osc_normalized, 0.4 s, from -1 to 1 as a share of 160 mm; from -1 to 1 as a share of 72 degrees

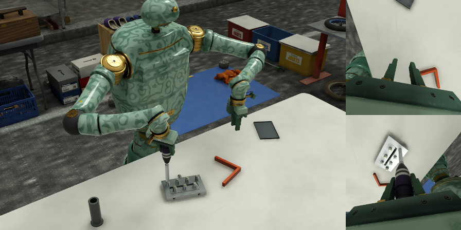R 404 -247 200, -12 34 -93, -94 -34 0, 37. L 412 171 122, 0 0 -100, 90 -44 0, 32. Base. Camera 1303 -1057 1132, -62 58 -54, 69 72 -1

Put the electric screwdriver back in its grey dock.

[-0.034, -0.160, 0.438, -0.001, -0.001, -0.009, 0.50, 0.000, 0.000, 0.000, 0.000, 0.000, 0.000, 0.41, 0.000, 0.000, 0.000]
